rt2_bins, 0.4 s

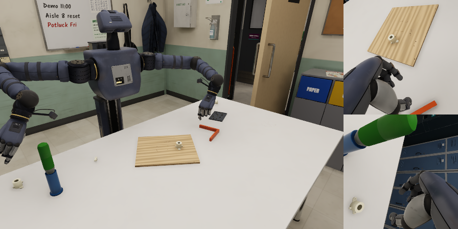R 293 -611 168, -29 -43 -86, 91 -40 -10, 27, tips 15 18 124, 15 76 125, 7 44 74, -10 40 66, -21 39 60. L 491 293 112, -17 14 -98, -19 97 17, 25, tips 15 -19 124, 15 -75 125, 6 -44 75, -10 -40 66, -22 -39 59. Camera 1186 -617 624, -66 63 -41, 69 73 0

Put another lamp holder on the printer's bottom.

0 104 88 70 108 125 85 183 128 128 128 128 128 128 128 128 128 128 128 128 128 128 128 113 157 116 104 98 95 188 128 128 128 128 128 128 128 128 128 128 128 128 128 128 128
